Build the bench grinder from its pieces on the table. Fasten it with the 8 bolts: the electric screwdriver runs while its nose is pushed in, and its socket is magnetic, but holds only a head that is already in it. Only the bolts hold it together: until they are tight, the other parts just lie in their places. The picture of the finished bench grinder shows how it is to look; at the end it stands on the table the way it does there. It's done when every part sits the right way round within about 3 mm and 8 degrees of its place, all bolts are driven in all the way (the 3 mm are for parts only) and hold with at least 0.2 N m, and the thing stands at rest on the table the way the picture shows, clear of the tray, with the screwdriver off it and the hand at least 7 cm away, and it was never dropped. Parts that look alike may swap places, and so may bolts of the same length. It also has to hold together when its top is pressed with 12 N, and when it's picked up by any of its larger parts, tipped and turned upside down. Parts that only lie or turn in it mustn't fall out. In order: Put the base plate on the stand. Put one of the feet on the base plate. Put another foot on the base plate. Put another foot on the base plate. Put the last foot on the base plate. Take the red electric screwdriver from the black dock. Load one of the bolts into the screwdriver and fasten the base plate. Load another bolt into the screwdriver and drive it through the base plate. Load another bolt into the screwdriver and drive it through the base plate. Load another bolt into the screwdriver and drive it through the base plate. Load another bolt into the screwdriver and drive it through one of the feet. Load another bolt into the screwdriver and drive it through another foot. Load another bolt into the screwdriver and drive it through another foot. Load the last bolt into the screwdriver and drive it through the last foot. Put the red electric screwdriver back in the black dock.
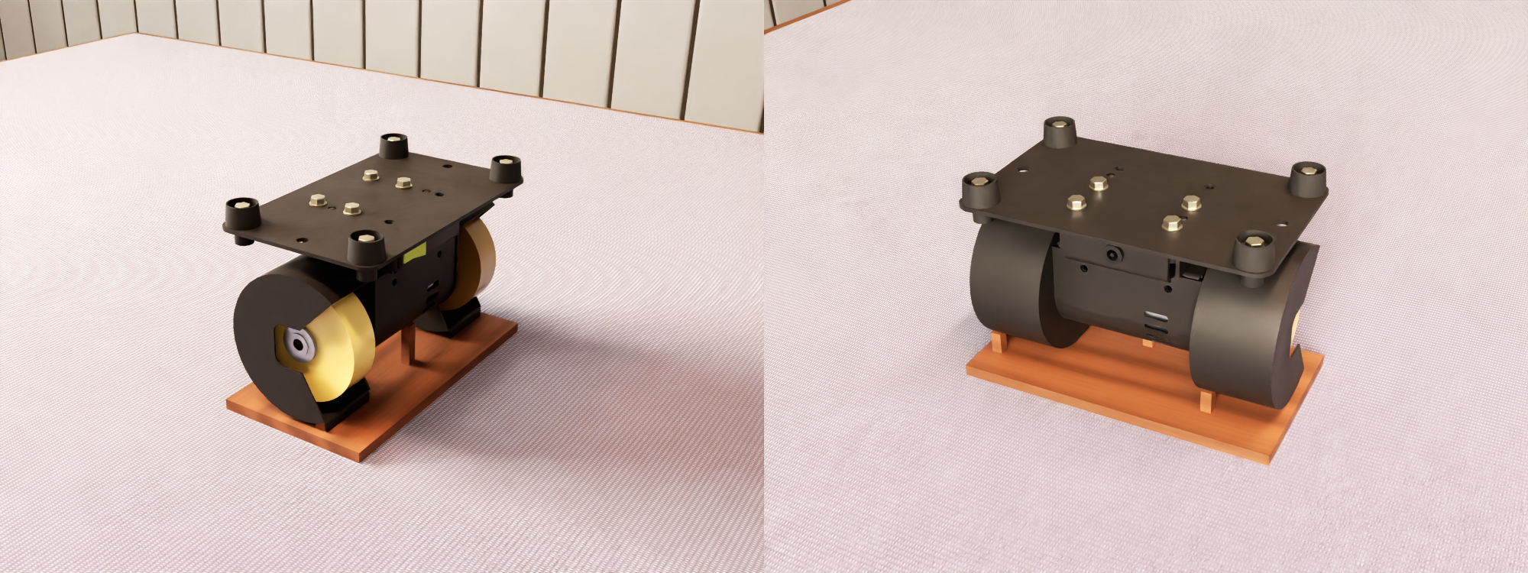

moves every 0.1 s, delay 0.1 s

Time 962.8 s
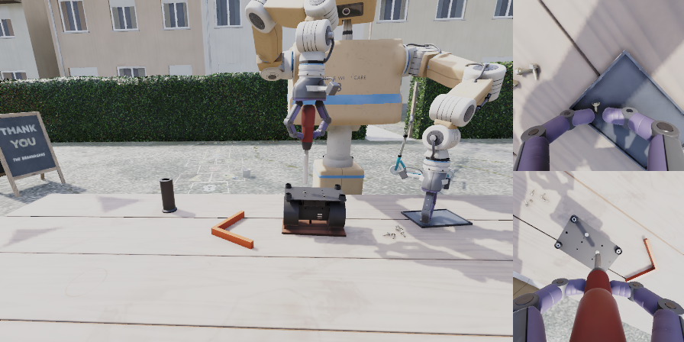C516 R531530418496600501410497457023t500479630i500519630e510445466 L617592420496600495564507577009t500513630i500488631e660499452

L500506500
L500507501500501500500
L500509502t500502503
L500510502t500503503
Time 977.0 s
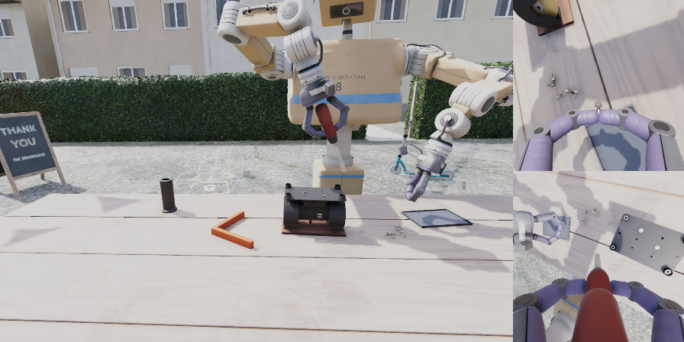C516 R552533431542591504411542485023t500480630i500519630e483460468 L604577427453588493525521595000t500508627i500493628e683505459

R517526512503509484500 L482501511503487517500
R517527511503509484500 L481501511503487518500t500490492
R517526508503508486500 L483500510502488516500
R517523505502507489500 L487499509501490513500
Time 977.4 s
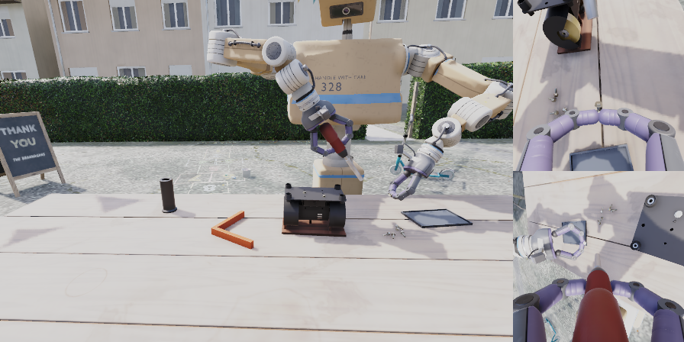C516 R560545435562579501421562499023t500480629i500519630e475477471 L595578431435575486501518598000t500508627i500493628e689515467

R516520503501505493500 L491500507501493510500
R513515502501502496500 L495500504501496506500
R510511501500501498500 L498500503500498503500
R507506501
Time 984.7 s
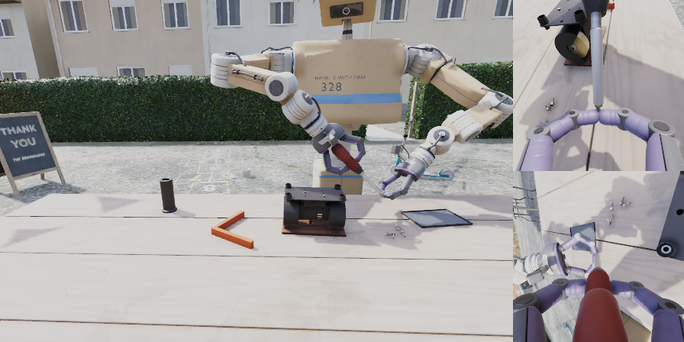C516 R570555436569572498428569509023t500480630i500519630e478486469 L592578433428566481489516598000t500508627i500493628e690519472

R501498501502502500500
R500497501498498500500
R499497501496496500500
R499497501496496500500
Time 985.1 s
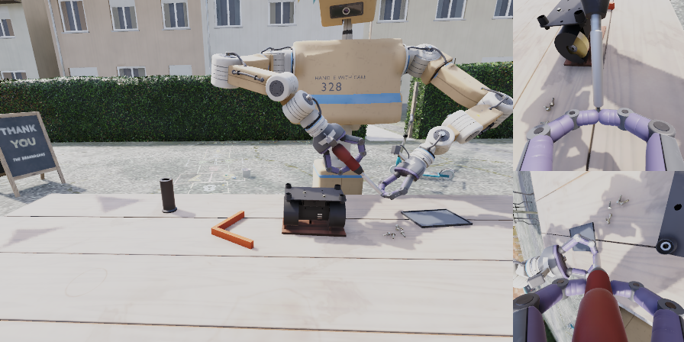C516 R570555436569572498428569508023t500480630i500519630e478486469 L591577433428566481489516598000t500508627i500493628e690519472

hold
hold
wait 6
R500498502
R501499501
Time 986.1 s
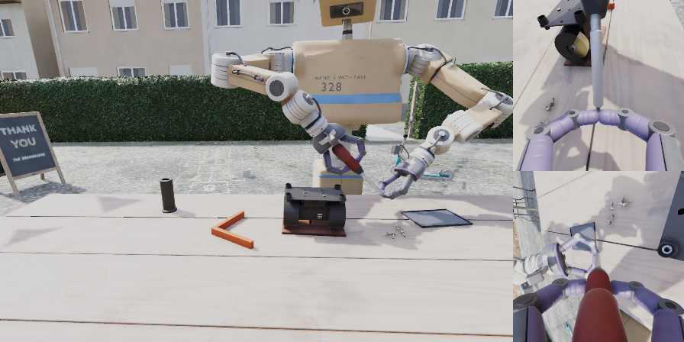C516 R570555436569572498428569505023t500480630i500519630e479486469 L591578433428566481489516598000t500508627i500493628e690519472

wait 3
Lt500492494i500511493
Lt500497498i500504498
Lt500501500i500499500
Lt500503500i500497500
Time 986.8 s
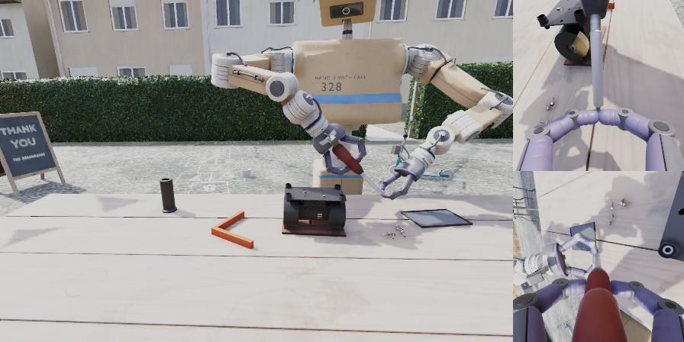C516 R570555436569572498428569505023t500480630i500519630e479486469 L592578433428566481489516598000t500508628i500493629e690519472

Lt500505500i500495500
hold
L500499501t500503501i500496501
Lt500502501i500497501
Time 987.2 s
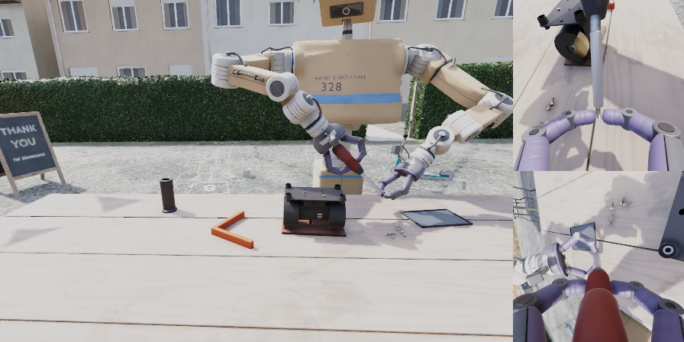C516 R570555436569572498428569505023t500480630i500519630e479486469 L592578433428566481489516598007t500513628i500489629e690519472

Lt500502502i500498502
Li500498501
hold
hold
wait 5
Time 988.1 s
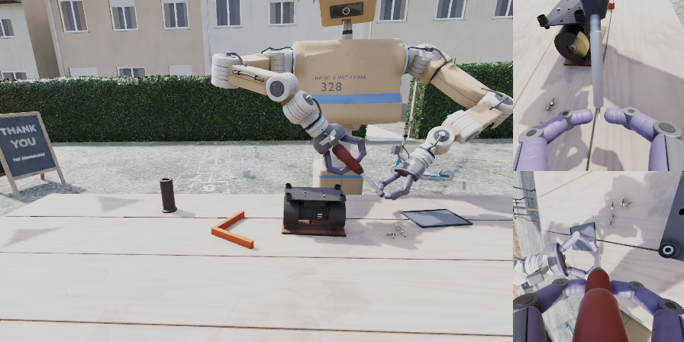C516 R570555436569572498428569505023t500480630i500519630e479486469 L592578433428566481489516598012t500515630i500486630e690519472

hold
hold
hold
hold
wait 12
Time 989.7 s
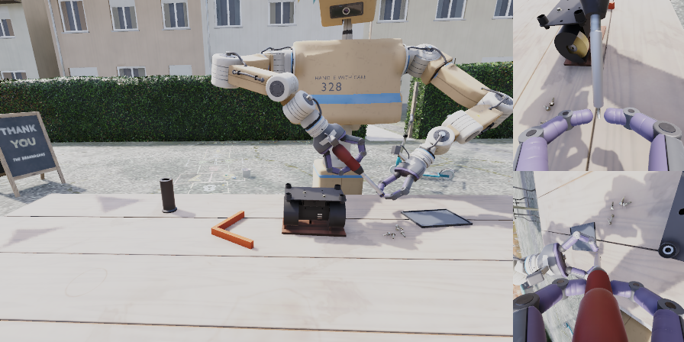C516 R570555436569572498428569505023t500480630i500519630e479486469 L592578433428566481489516598012t500515630i500486630e690519472

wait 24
Rt500514493
hold
hold
hold
hold
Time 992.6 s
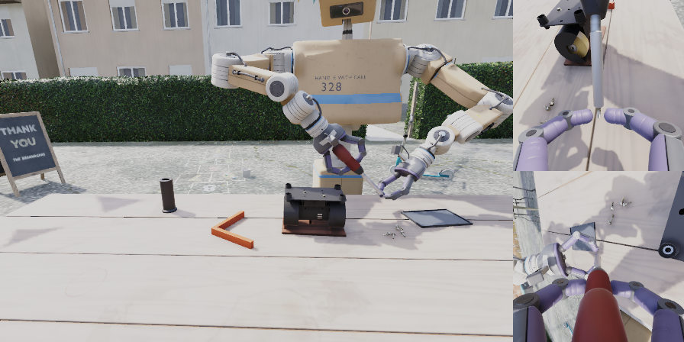C516 R570555436569572498428569505023t500480630i500519630e479486469 L592578433428566481489516598012t500515630i500486630e690519472

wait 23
R499497502
R498495502
R494492502
R491489502
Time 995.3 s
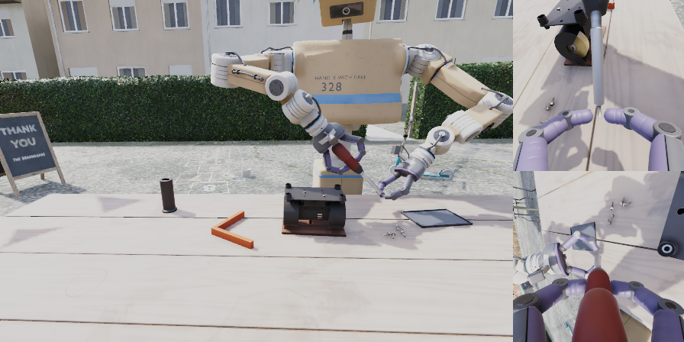C516 R569554436569572498428569505023t500480630i500519630e478485470 L592578433428566481489516598012t500515630i500486630e690519472

R488486501499499502500
R485483500499498504500
R484481498499496507500
R485479496498494510500
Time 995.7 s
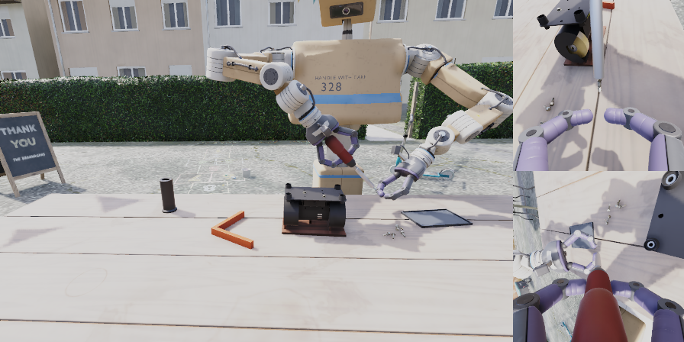C516 R562547436565576499424565502023t500480630i500519630e475479471 L591578433428566481489516598012t500515630i500486630e690519472

R486478494497492513500e516466492 L505494501
R486477492497490515500 L511488502
R488478490497490515500 L518481503e517486501
R489478488497491516500 L525476502
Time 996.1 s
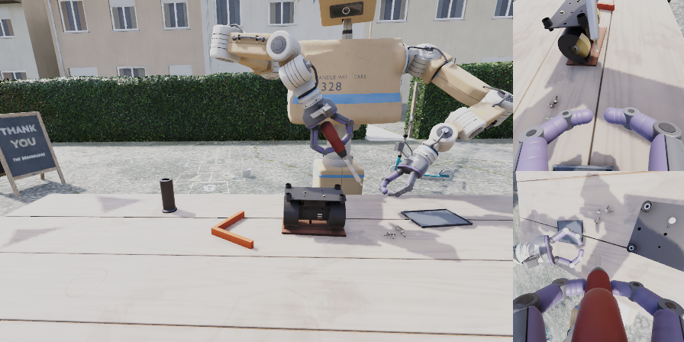C516 R556539432548588504413548488023t500480630i500519630e483464467 L596573433428566480489516598012t500515630i500486630e695516472

R489479487496491516500 L529472502
R488479486496490516500 L533467502
R488481486497491516500 L535466504
R488481484496491516500 L536465505
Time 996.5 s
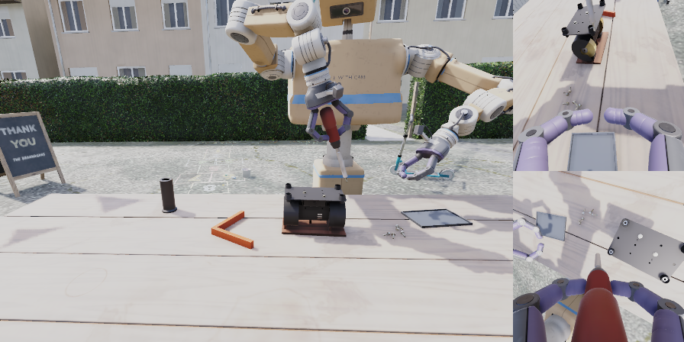C516 R550531426526596505407527474023t500480630i500519630e497452465 L610560434428566480489517598012t500515630i500486630e707506477

R488483484496490516500 L535464505
R489488485496491516500 L533465505
R490495487497492514500 L532464504
R492503491497494511500 L531466503
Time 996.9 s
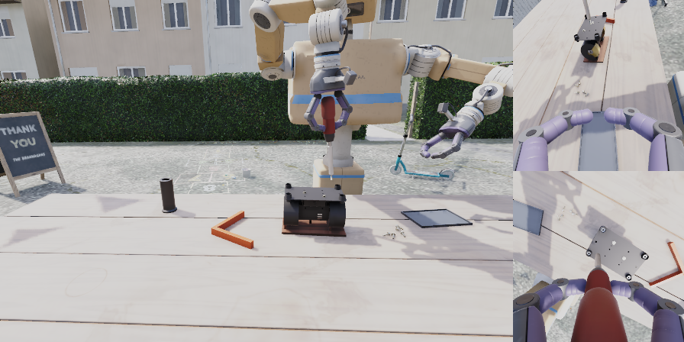C516 R545527419504600503408505461023t500480630i500519630e515446465 L626545435428566480488517598012t500515630i500486630e718495485

R495510495497496508500t500514492 L528470503
R497513499499497504500 L523476504
R498510500499499502500 L516483502
R499506501 L509490500
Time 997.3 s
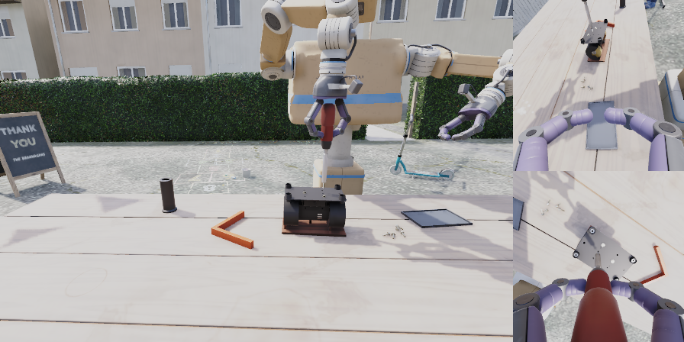C516 R543532417496600501410497457023t500480630i500519630e519448464 L636535436428566480489516598012t500515630i500486630e723487492

R499502502 L504494500
hold
R499498502 L499498501
hold
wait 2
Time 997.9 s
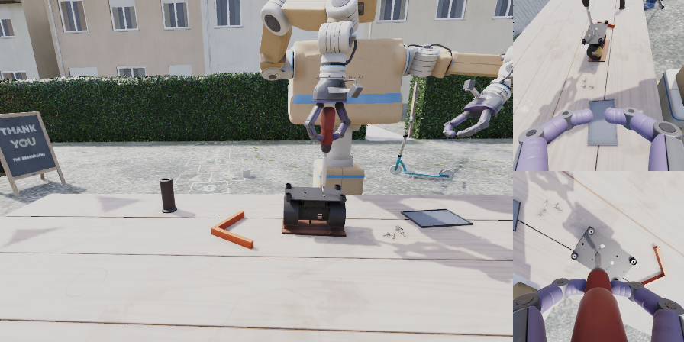C516 R543533417496600500410496457023t500480630i500519630e519448464 L638534436428566481489516598012t500515630i500486630e723487492

hold
hold
hold
hold
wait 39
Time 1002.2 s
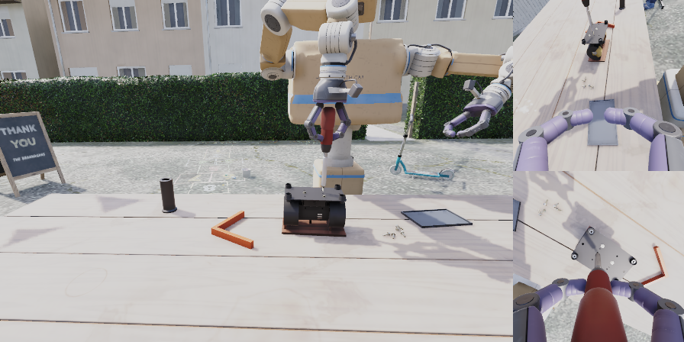C516 R543533417496600500410496457023t500480630i500519630e519448464 L638534436428566481489516598012t500515630i500486630e723487492

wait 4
R499501502
R499503503
R499502503
R499501502
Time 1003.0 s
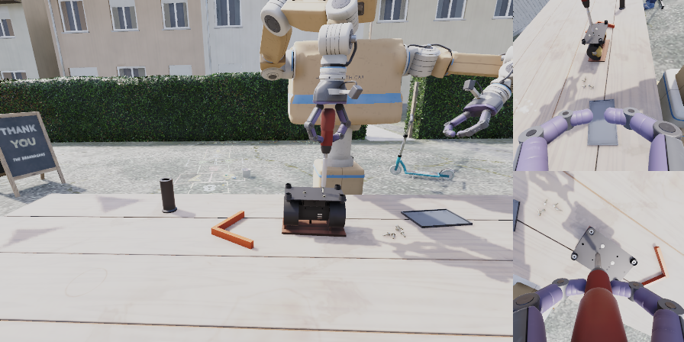C516 R543534417496600500410496457023t500480630i500519630e519449463 L638534436428566481489516598012t500515630i500486630e723487492

hold
R499500502
R499500502
R498500502
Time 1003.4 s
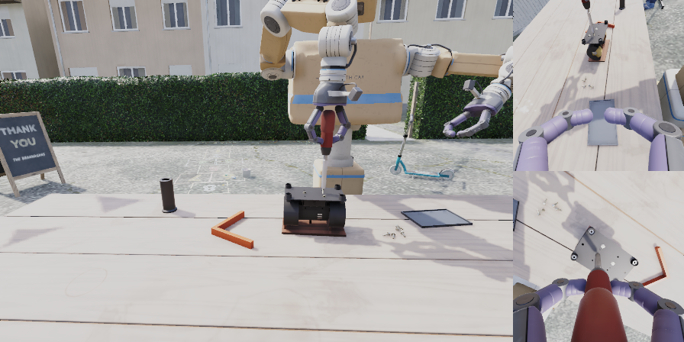C516 R543535417496600500410496457023t500480630i500519630e519450463 L638534436428566481489516598012t500515630i500486630e723487492

hold
hold
hold
R499498502
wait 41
R499499502
R499502502
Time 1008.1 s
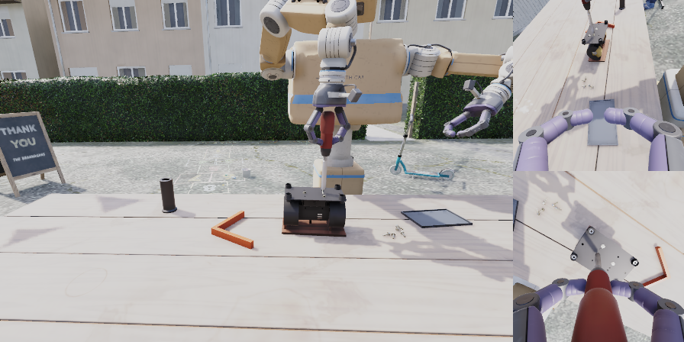C516 R543536417496600500410496457023t500480630i500519630e518450463 L638534436428566481489516598012t500515630i500486630e723487492

R499504502
R499503502
R498501502
R499501502
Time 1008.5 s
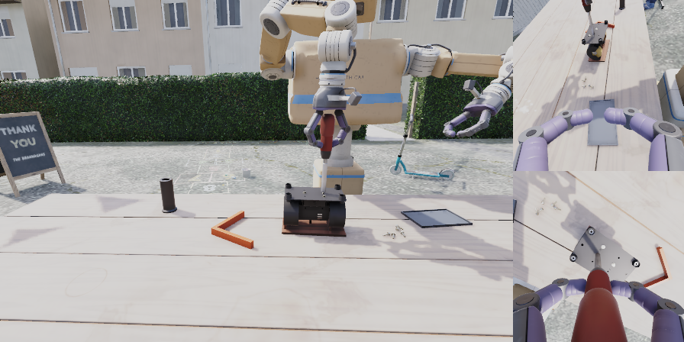C516 R543537417496600500410496457023t500480630i500519630e518451463 L638534436428566481489516598012t500515630i500486630e723487492

hold
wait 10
R498501502
R498502502
R499503502
